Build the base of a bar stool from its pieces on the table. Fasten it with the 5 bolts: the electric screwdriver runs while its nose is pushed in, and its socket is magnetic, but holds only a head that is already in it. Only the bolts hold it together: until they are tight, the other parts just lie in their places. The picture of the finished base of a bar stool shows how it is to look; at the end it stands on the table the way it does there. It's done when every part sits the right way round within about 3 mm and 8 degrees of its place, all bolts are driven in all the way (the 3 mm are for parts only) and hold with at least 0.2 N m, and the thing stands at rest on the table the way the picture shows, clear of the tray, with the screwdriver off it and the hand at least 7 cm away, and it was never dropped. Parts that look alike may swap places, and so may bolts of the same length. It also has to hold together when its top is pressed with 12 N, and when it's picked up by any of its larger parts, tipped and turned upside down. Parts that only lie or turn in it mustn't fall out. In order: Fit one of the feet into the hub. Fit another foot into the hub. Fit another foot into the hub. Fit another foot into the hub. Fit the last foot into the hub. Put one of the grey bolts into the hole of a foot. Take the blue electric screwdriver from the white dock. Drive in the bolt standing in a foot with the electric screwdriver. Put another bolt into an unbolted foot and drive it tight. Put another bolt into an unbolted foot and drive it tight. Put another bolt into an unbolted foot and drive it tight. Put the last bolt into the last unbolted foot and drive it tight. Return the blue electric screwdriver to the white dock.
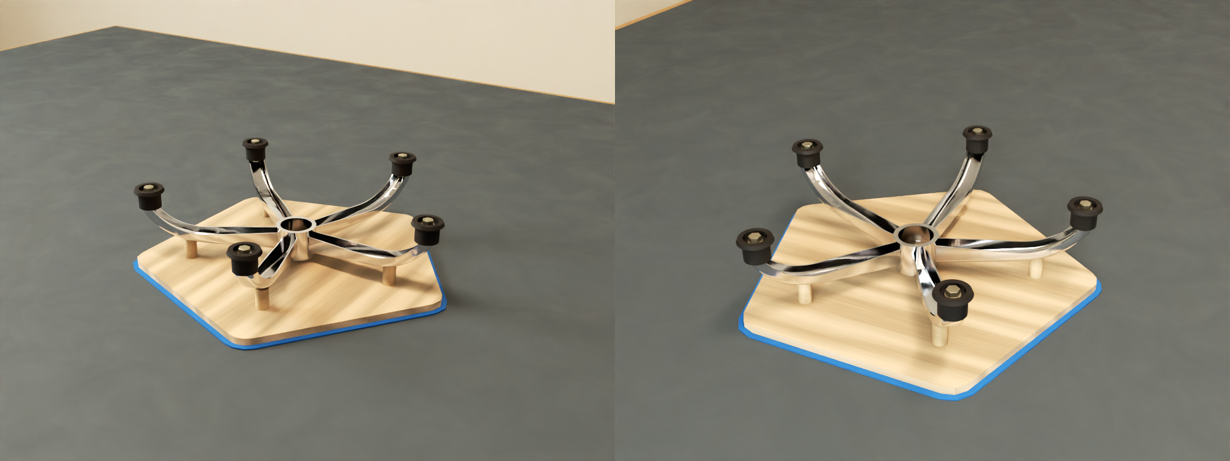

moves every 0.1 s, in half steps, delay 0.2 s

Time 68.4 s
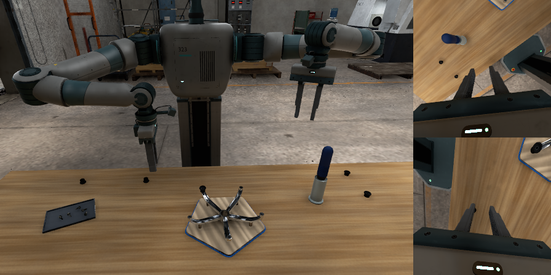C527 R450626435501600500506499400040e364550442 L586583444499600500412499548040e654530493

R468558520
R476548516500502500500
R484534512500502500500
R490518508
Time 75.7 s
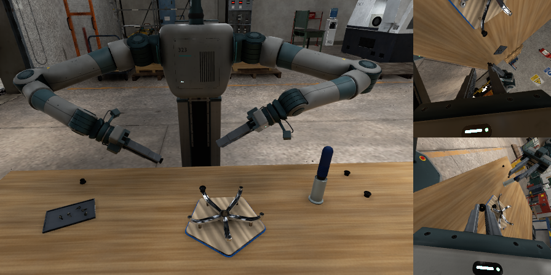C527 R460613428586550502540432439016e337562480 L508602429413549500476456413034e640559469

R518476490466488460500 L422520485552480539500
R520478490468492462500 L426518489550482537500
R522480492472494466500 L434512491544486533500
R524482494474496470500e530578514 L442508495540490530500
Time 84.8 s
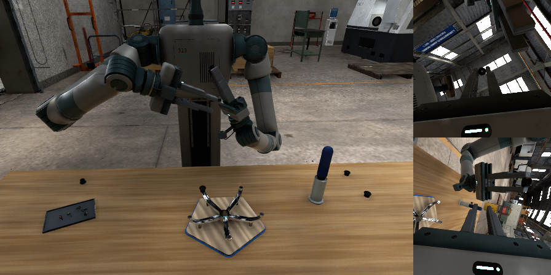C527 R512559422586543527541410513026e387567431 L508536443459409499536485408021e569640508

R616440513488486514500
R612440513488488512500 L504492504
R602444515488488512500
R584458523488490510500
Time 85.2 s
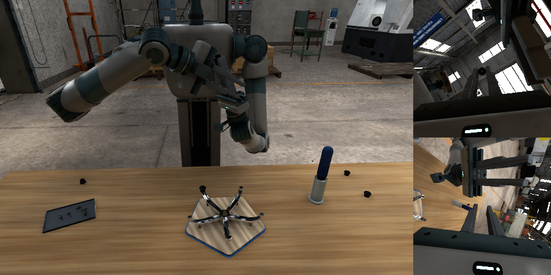C527 R531549424579552532547415523026e408552420 L511531444469405499542488410022e562641509

R562476537490490508500
R539498550
R521516558496496504500
R509524562496496502500
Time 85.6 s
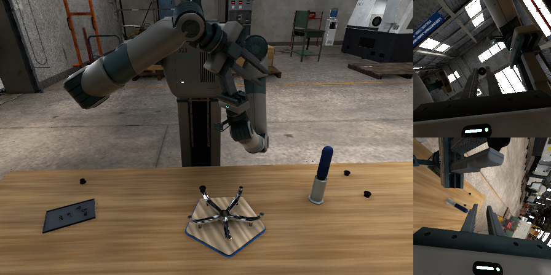C527 R545543428574558533550419531026e422543417 L511531444469405499542488410022e562641509

R505528562496496502500
R503526556
R503520546498498502500
R502512530
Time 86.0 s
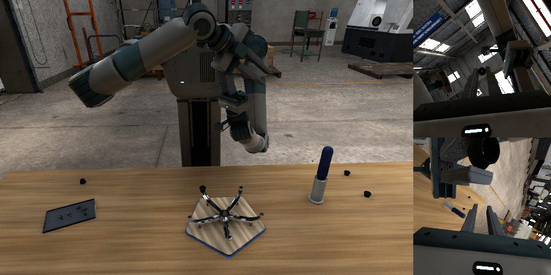C527 R547547438572561533550421534026e423545417 L511531444469405499542488410022e562641509

R500506518
hold
hold
hold
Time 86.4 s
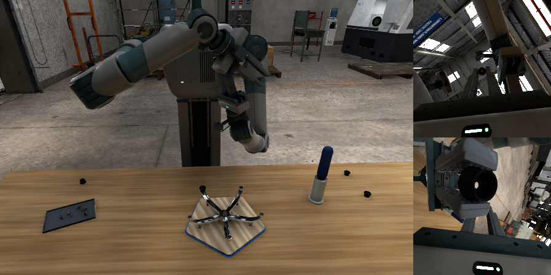C527 R547549442572561533551421535026e423545417 L511531444469405499542488410022e562641509

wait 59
R498496498 L498502502500500498500
R496486480 L496510504500500484500
R491474456498500502500 L496522504498500468500
R477464432498500506500e494464498 L494538506499500446500e672460480
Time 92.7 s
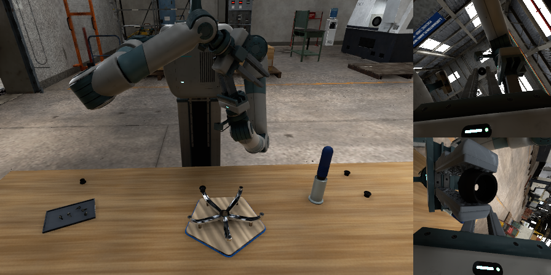C527 R547549441572561534551421535026e423545417 L511531444468405499541487410022e564641509

R457462419496500510514 L496550504499500432500
R425474429494500514500 L496560504501500422500
R393488451492500516500 L496564504501500418500e736370469
R370502472490500518500 L494568504501500416500
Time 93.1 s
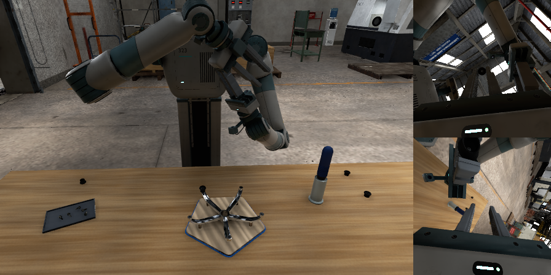C527 R541543429569565533554424536040e421539417 L510539444438422499535474410022e595632506

R358512486490500520500 L494572506501500414500
R356516492490500522500 L498574504501500414500
R358518494492500522500e404482527 L502576500501500412500
R358520494492498522500 L504582482501500412500e611304441
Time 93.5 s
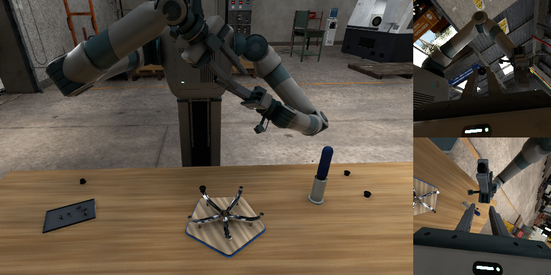C527 R517545425561575528563434541040e405536420 L510552445406465499516461409022e630605501

R356520494492498522500e406484535 L504588462501500414500e565344427
R356522496490498522500 L505592432501500420500
R358518496490500522500 L505586408501498428500
R358520498490500522500 L505582392501498434500
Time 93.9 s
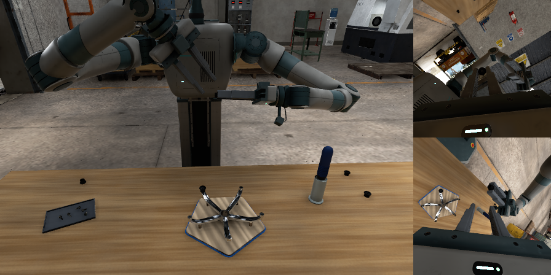C527 R494549423551583524570444544040e389534425 L510566438401511499496458409021e644577490

R358520498492500522500 L503580386499498438500
R356520498492498522500e415494553 L503578384499498438500
R356520496492500522500 L503576384499498438500e435464381
R356518494490500522500 L505574384501498440500
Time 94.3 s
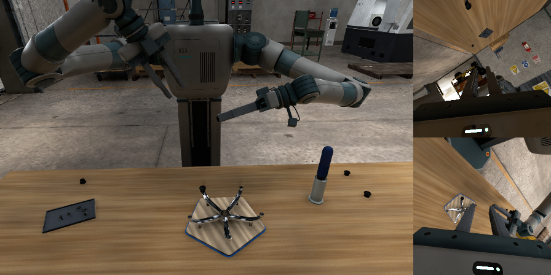C527 R473552422542588520575454546040e374533433 L511578421409540499484462409021e639569472

R358514496490500522500 L507572384501498440500
R360522502490500522500 L509574384499500440500
R362530506492500522500e427500569 L509572382499500440500
R370546518492500522500e423494579 L509568382499500440500e395452395
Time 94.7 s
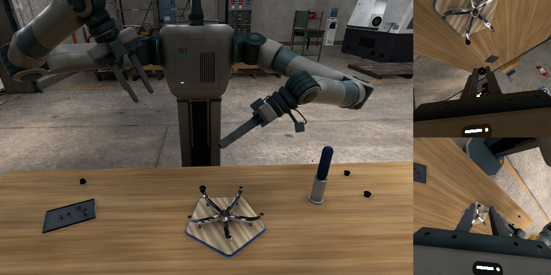C527 R447556421530594513581467549040e360531444 L513593399430571500471471409021e627563454

R378562526492500522500 L509568386499498440500
R391574541490498520500 L509566386499500440500
R401584549492498520500 L511568390499500440500
R407588553492500520500 L511566396499500444500
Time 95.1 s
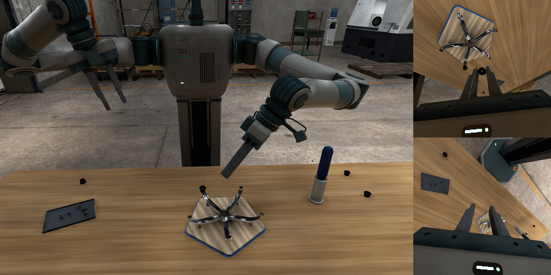C527 R429565424520597509584478550040e348532457 L515602382454589500464481408021e609556437

R411590551492500520500e445526585 L507566408499500450500
R415590551492500520500 L505566430499500458500
R421584549492500518500 L499566450498500464500
R431572541494500516500 L496564468498502472500
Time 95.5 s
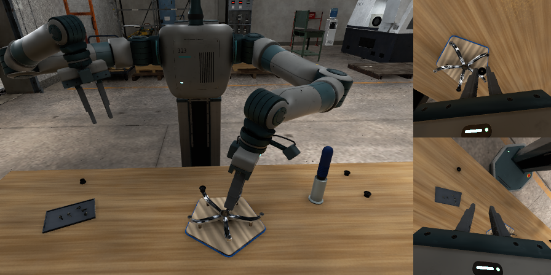C527 R414580432510599504585490551040e338537472 L516614365481598501461493408021e589551426

R442560533494500512500 L492566482498502478500
R456546525496500510500 L490558492498502484500
R470534520 L490544496498500488500
R484518512498500504500 L494524498
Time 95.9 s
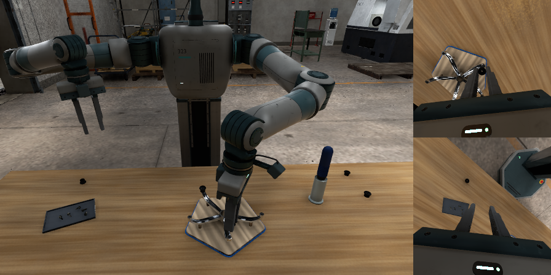C527 R403591438502600501586498552040e332539484 L516624361496600501460499409021e577553422

hold
R498500504
L502500502
hold
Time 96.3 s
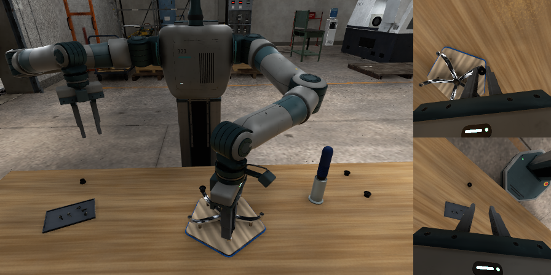C527 R401594440501600500586500552040e331540487 L515627360499600500460500408021e574554422

hold
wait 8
L504502502
L504504504
L504506502
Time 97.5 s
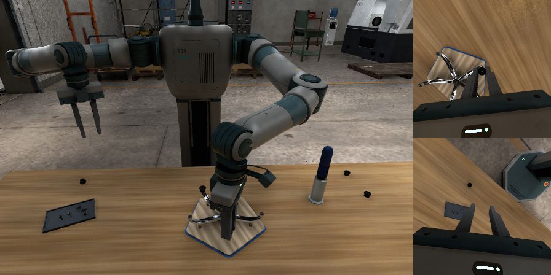C527 R401594440501600500586500552040e331540487 L515627360499600500460500408021e574554422

L504506502
L504506502
L502508502
L502508502
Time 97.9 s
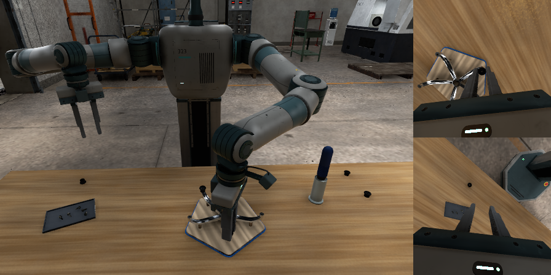C527 R401594440501600500586500552040e331540487 L515629360499600500460500408021e574555422

L502506502
hold
L500502502
hold
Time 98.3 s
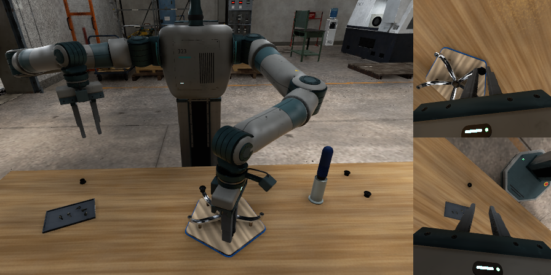C527 R401594440501600500586500552040e331540487 L515630360499600500460500408021e574555422

hold
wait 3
L500500502
L500504502500500500515
L500504502500500500508
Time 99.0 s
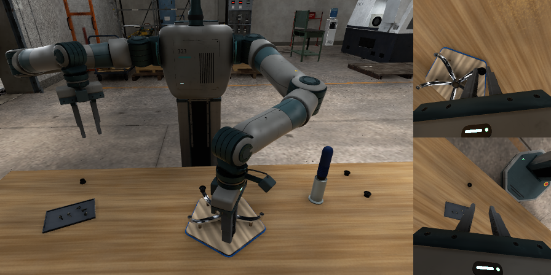C527 R401594440501600500586500552040e331540487 L515630360500600500460500408022e574555422

L502504502
hold
hold
L502492502
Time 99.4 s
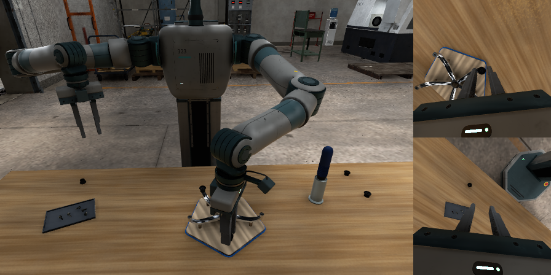C527 R400594440501600500586500552040e331540487 L515631360500600500460500408029e573556422

L502484502
L502478502
L502478502
L502484502
L502490502500500500479
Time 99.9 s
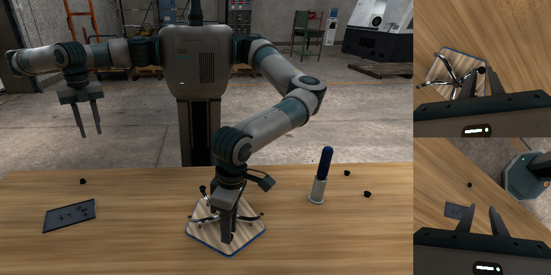C527 R400594440501600500586500552040e331540487 L515629360500600500460500408029e574554422

L502496502
L502500502
L502506502
L502510502
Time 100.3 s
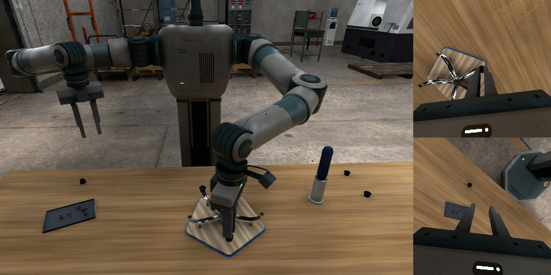C527 R401594440501600500586500552040e331540487 L515628360500600500460500408007e574554422

L502512502
L502512502
L502508502
L502508502
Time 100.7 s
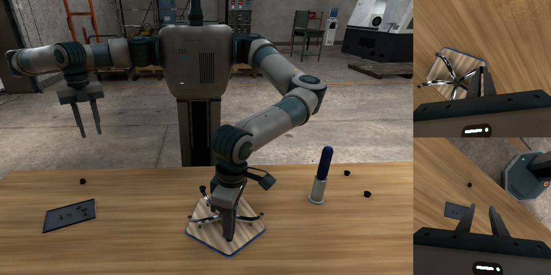C527 R401594440501600500586500552040e331540487 L515629360500600500460500408007e573555422

hold
hold
hold
hold
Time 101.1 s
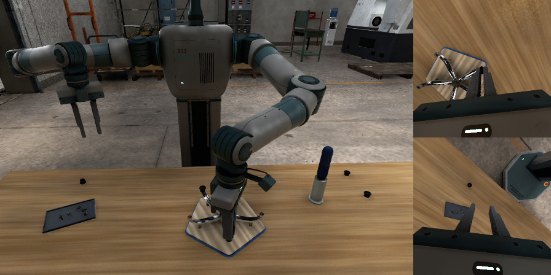C527 R401594440501600500586500552040e331540487 L515630360500600500460500408008e573555422

hold
hold
hold
hold
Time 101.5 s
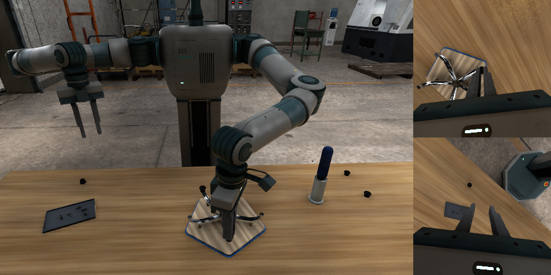C527 R401594440501600500586500552040e331540487 L515630360500600500460500408008e573555422

hold
hold
hold
hold
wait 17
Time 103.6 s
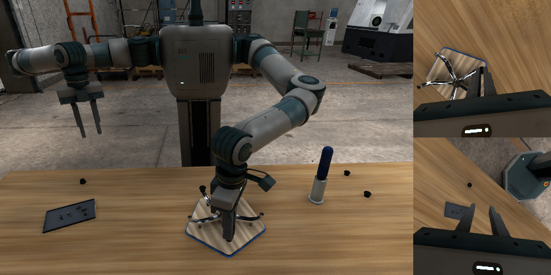C527 R401594440501600500586500552040e331540487 L515630360500600500460500408008e573555422

hold
hold
hold
hold
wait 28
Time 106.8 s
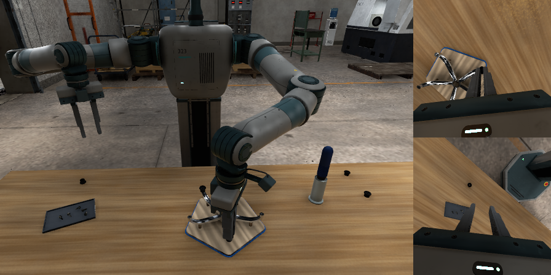C527 R401594440501600500586500552040e331540487 L515630360500600500460500408008e573555422

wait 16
R498508500 L508500506
R492530500 L524490516
R482560502500504500500 L546474533
R472588504500506500500 L569456551
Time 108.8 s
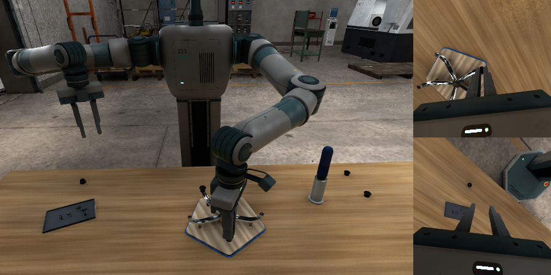C527 R400595440501600500586500552040e331540487 L515630360500600500460500408007e574555422

R460604504500514500500 L581448569
R446610501500522502500 L587456585
R438604501498530502500 L589468595
R440590501498532502500 L591478599
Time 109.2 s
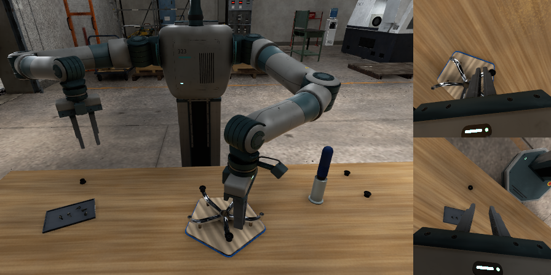C527 R395609439501600501588499548040e329544494 L526624368500600499460499408007e592552427

R450578501498528500500 L593484601
R462570502498520500500e496502518 L595486603
R468570502498512500500 L595488605
R474568502 L595490605
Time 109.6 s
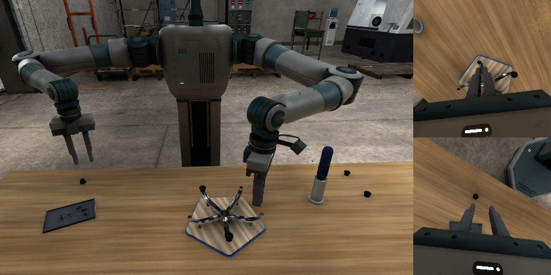C527 R385626439501600500595499531040e327545500 L542620386500600499460499408007e611551437

R476562502500504502500 L595492603e597488583
R484548502 L595492601
R490532502 L595490601
L595492601
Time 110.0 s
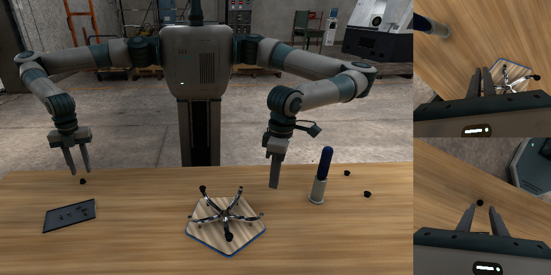C527 R381636439500600500596500528040e327546501 L556619401500600499460499408007e628549451

L595490603
R500500502 L595490601
L601490595502500500533
L607488585
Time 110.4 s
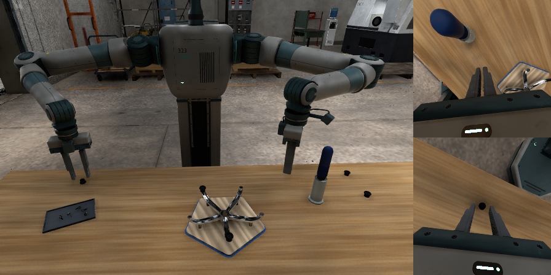C527 R380639439500600500596500528040e328546501 L571617417500600499460499408007e642547469

L613488573
L621488559
L625490548
L629490542
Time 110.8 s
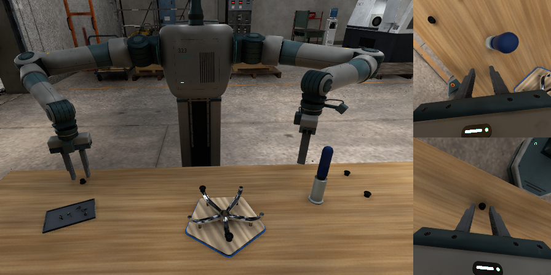C527 R380639439500600500596500528040e328546501 L589615431499600499460499409040e653543491

L632490538
L630490538
L628490536
L622490533
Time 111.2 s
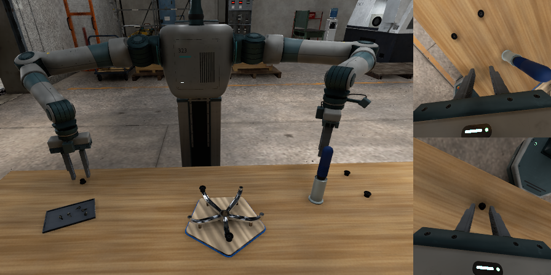C527 R380639439500600500596500528040e328546501 L613614438499600500460500408040e658539510

L612492529
L596492527
L576492521
L556492517
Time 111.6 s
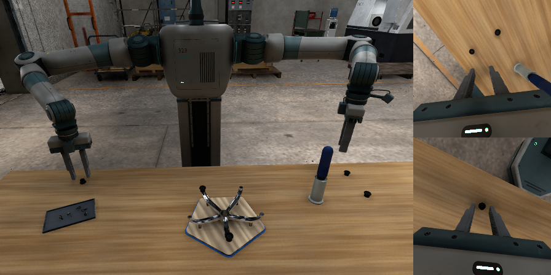C527 R380639439500600500596500528040e328546501 L630613443499600500460500409040e659536523

L536492510
L518496506
hold
hold
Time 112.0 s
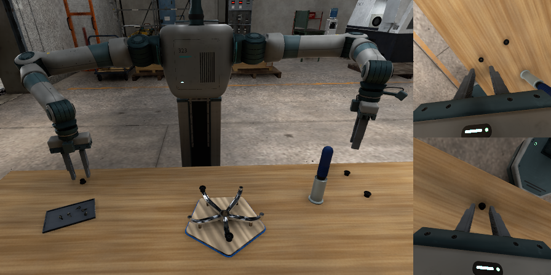C527 R380639439500600500596500528040e328546501 L639612445499600500460500409040e659534528

L500498502
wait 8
R500498502500500500487
R500504502
R500512502
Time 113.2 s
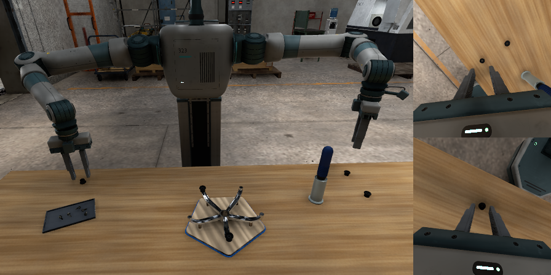C527 R380639439500600500596500528036e328546501 L640612445500600500460500408040e659534528

R500520500
R500522500
R498516502
hold
